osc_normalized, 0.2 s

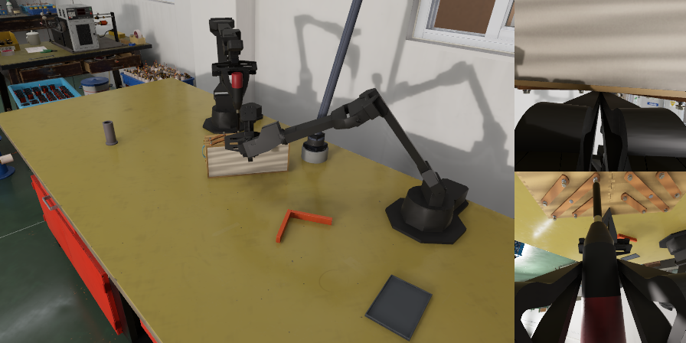R 260 -138 275, 38 63 -68, -86 52 0, 36. L 272 -75 135, -58 -75 -31, 79 -61 -1, 0. Camera 1002 781 664, -58 -64 -50, -74 67 1

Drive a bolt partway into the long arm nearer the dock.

[-0.003, 0.000, -0.014, 0.000, 0.000, 0.000, 0.22, 0.000, 0.000, 0.000, 0.000, 0.000, 0.000, 1.00]
